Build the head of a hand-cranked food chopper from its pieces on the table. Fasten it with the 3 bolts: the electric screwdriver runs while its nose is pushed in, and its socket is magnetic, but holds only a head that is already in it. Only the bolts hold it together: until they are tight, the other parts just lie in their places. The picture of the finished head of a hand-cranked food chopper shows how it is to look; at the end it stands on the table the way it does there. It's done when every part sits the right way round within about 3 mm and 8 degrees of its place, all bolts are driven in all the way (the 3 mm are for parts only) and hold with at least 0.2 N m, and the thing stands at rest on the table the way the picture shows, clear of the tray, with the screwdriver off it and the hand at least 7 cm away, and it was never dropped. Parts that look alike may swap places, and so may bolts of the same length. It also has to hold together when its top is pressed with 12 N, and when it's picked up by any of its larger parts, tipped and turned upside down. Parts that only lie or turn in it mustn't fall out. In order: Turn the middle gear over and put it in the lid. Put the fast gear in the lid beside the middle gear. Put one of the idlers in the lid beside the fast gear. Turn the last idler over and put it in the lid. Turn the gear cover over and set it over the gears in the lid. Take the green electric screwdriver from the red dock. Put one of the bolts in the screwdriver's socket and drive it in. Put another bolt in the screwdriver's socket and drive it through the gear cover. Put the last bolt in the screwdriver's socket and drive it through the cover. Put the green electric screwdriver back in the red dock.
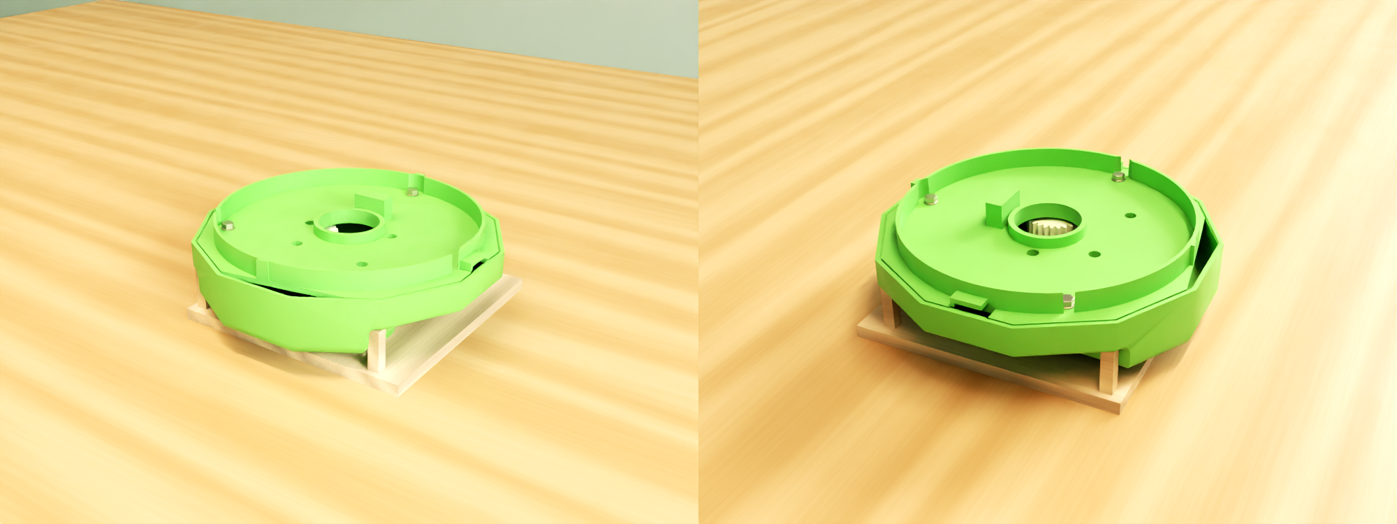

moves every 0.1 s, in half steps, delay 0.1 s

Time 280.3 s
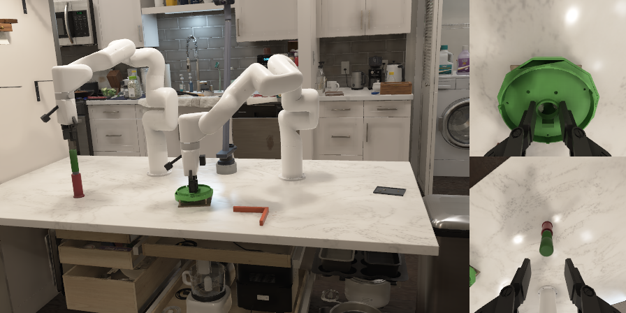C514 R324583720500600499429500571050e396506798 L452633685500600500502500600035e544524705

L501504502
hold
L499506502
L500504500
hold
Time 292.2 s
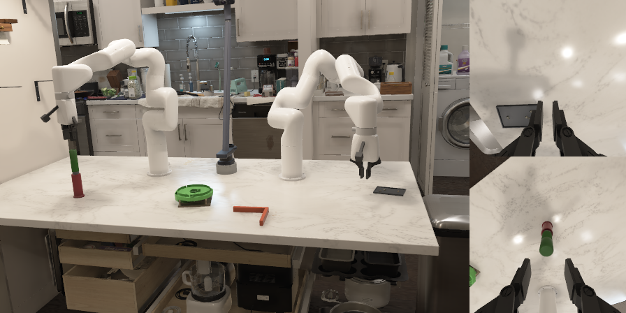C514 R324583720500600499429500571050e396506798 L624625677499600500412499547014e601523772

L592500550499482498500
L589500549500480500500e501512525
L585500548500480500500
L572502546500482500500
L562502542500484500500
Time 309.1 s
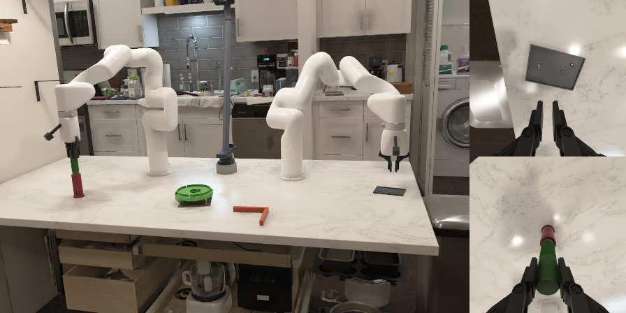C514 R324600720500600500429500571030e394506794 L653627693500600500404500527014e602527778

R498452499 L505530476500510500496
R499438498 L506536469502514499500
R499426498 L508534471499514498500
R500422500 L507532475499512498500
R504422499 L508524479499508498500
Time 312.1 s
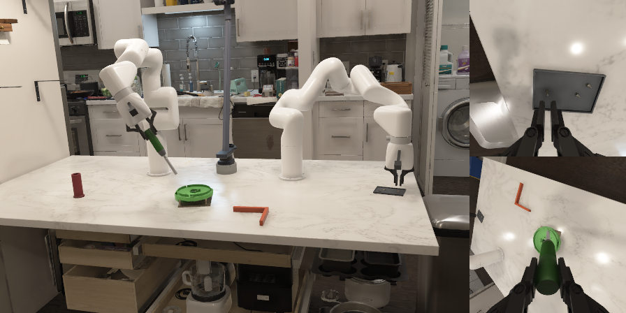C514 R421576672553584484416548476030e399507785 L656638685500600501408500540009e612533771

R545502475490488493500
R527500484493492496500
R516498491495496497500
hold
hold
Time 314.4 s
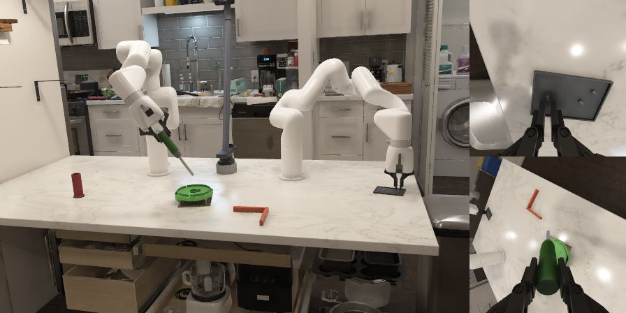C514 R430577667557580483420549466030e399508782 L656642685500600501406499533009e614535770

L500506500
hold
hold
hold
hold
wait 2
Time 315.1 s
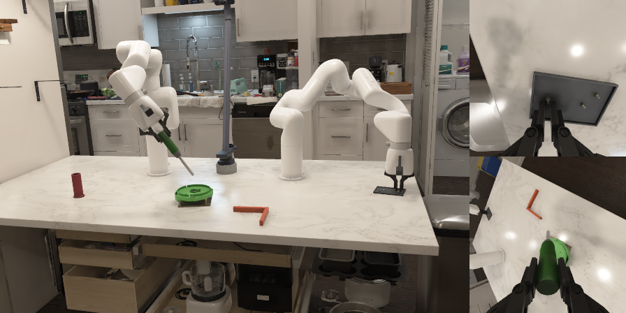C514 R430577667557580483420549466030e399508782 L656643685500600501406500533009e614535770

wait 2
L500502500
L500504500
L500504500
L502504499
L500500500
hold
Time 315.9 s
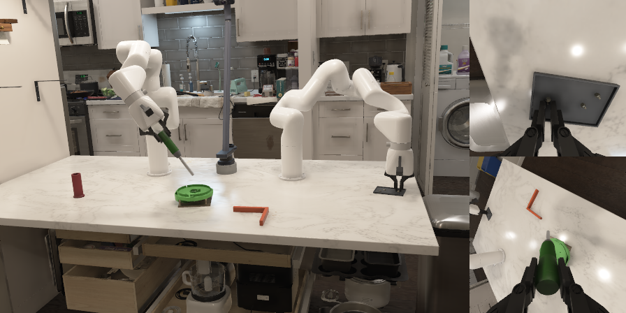C514 R430577667557580483420549466030e399508782 L656643685500600501406499533009e614535770

hold
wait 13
L500500500500498500492
hold
hold
hold
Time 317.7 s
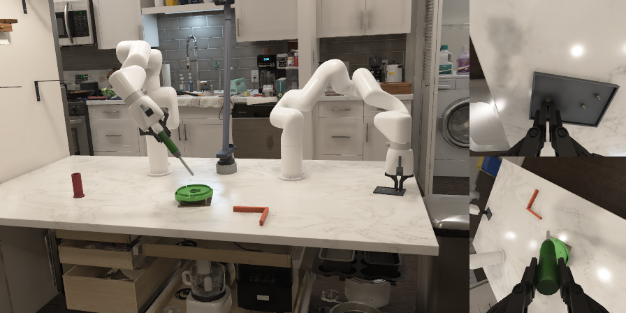C514 R430577667557580483420549466030e399508782 L656643685500600501405500532003e614535769

hold
hold
hold
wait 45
L500496500
L500490500
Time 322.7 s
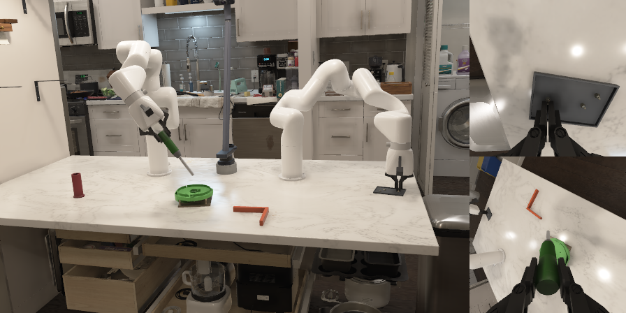C514 R430577667557580483420549466030e399508782 L656643685500600501405500532002e614535770

L500482500
L498476499
L495468497500502500500
L488464493501504502500
L473464487501508504500
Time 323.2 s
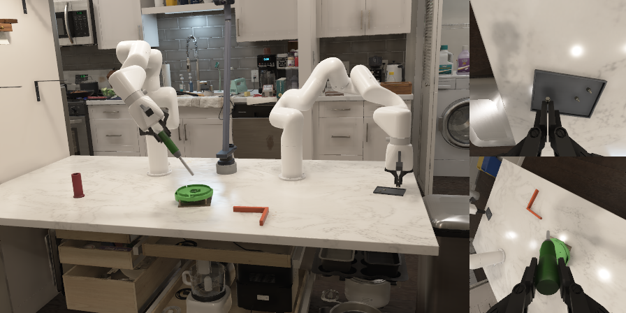C514 R430577667557580483420549466030e399508782 L654637684500600501406499533002e611532770

L455470482502512506500
L436480475500516508500
L423488472501518510500
L412492469501522510500
L405494467501524512500
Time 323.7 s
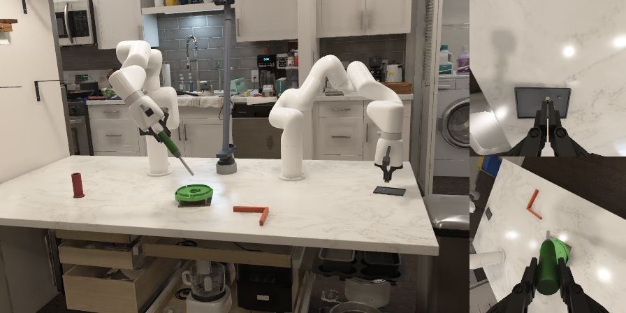C514 R430577667557580483420549466030e399508782 L635631677492600502413492549002e610530770

L403496468501524512500
L403496468501524512500
L401496468500526513500
L405498473500524513500
L405500475499522511500
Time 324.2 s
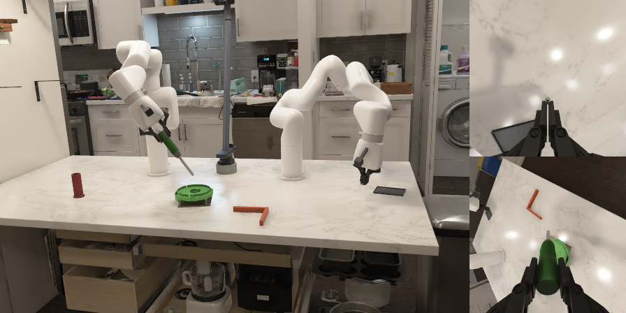C514 R430577667557580483420549466030e399508782 L613631670483598505425484565002e612531765

L405498473499520511500
L401498475497522511500e518514476
L402498476498522513500
L395498476498522513500
L402496477497520511500
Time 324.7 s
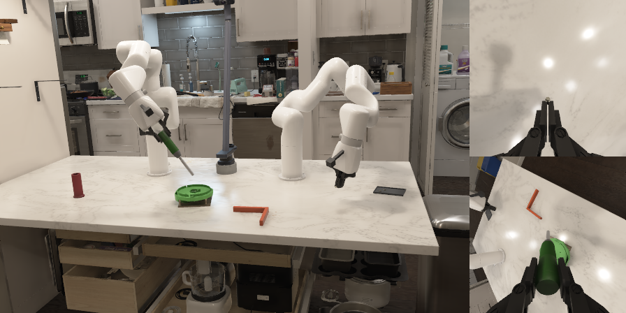C514 R430577667557580483420549466030e399508782 L587630664475596508441479578002e615534758

L402498478495522512500
L408500483495520512500
L404498486496520514500
L399494488496522514500e514520454
L396494484495522512500
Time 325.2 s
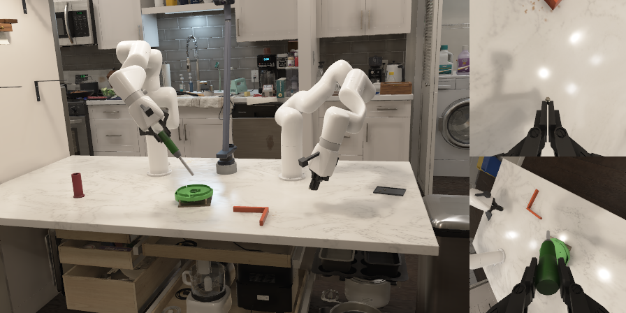C514 R430577667557580483420549466030e399508782 L562629659466593510460476588002e619537747

L397496484493520512500
L400496485493520512500
L405498490493520512500
L402496493493520512500e500524444
L403496495494518514500
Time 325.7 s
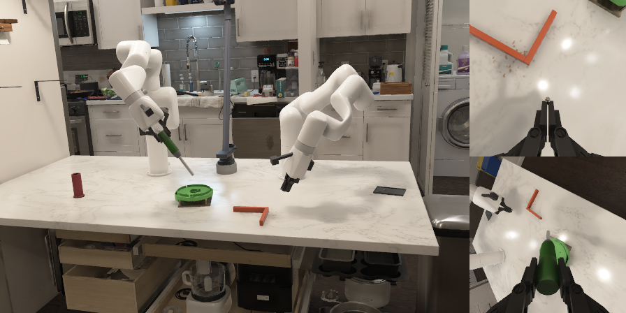C514 R430577667557580483420549466030e399508782 L533628656458590512481478596002e619542732

L400496494492520515500
L398496492492520515500
L398496494491520513500
L399496496491520513500
L402496499489518514500
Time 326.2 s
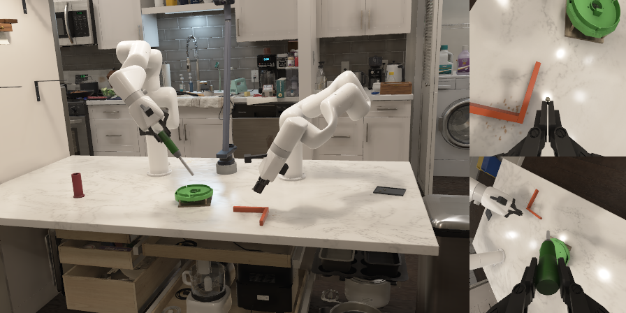C514 R430577667557580483420549466030e399508782 L507627654449585515502483599002e614547715

L410498497489516514500
L404500501489518514500
L402500501489518514500
L404498505489518514500e463530444
L409498503490516515500
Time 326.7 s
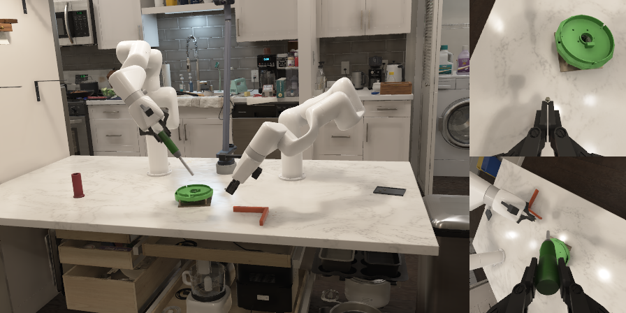C514 R430577667557580483420549466030e399508782 L482627655442580517520493598002e605554700

L422496504491514513500
L442496502492510509500
L461498501493506506500
L475498499497504505500
L489498497499502502500
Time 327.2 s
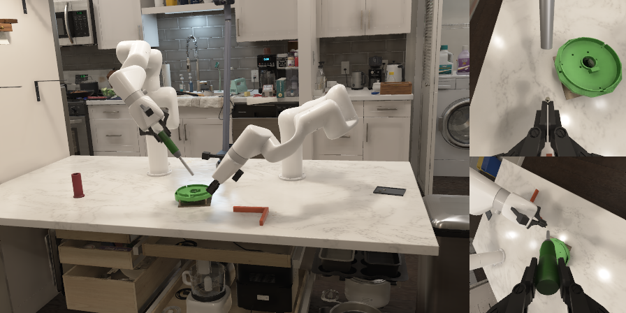C514 R430577667557580483420549466030e399508782 L470627655438577518527499596002e598558693

L496498499
hold
hold
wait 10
R500500500
R502502499
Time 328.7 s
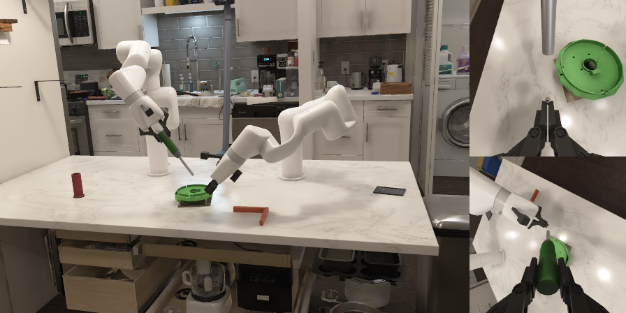C514 R430577667557580483420549465030e399508782 L470626655438577518527500596002e598558692

R506508498
R512512497
R516518497499500498500
R520524496
R521528494
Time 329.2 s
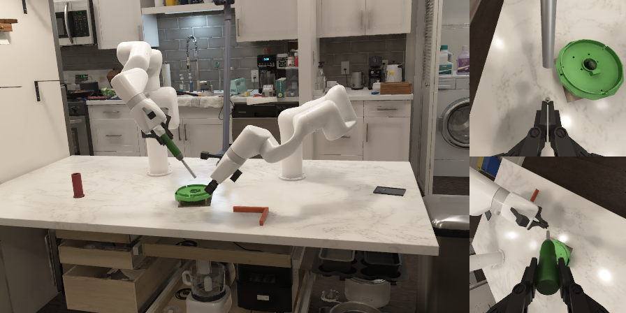C514 R434582666557580483420550465030e400508780 L470626655438577518527500596002e598558692

R519526494499500498500
R511518495
R506512498
R506504498
R502500499
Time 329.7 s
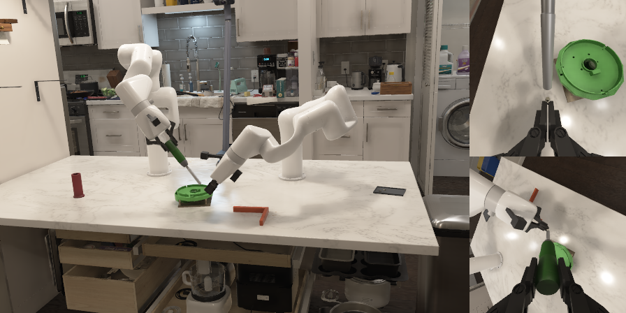C514 R436586665558580483421550465030e400508778 L470626655438577518527500596002e598558692

hold
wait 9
R502500499
R504502499
R506506498
R506508500
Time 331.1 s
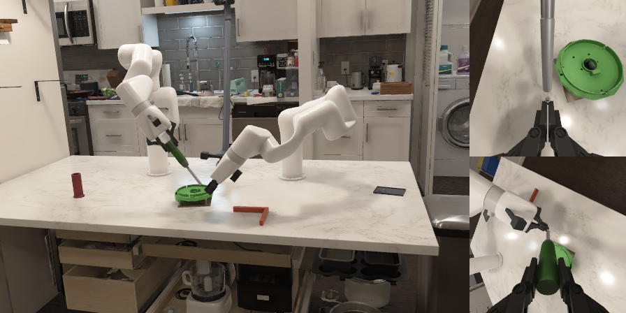C514 R437586665558580483421550465030e400509777 L470626655438577518527500596002e598558692

R506508500
R508506500
R508506498
R506506498
R502504499
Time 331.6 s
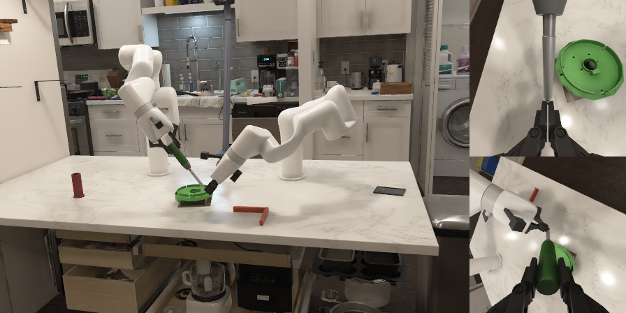C514 R439589664558580483421550465030e401509776 L470626655438577518527500596002e598558692

hold
R500500500
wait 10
R502500499
R502502499
hold
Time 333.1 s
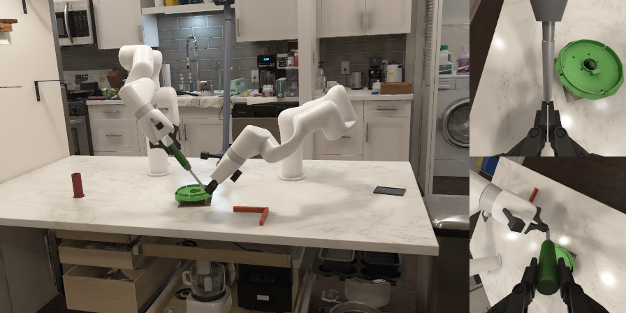C514 R439589664558580483421550465030e401509776 L470627655438577518527500596002e598558692

R502502499
R502502499
hold
L500498500
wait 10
L501500498500500500514
L501500498500500500503
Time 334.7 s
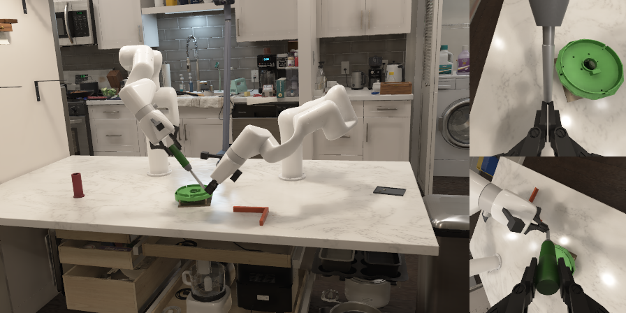C514 R439589664558579482421550465030e401509776 L470626655438577518527500596002e598558692

hold
hold
L501502502
hold
hold
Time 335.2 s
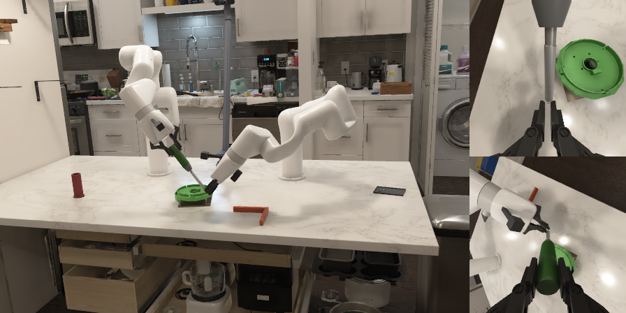C514 R440590664558580483421550465030e401509776 L470627655438577518527500596008e598558692

hold
hold
hold
hold
hold
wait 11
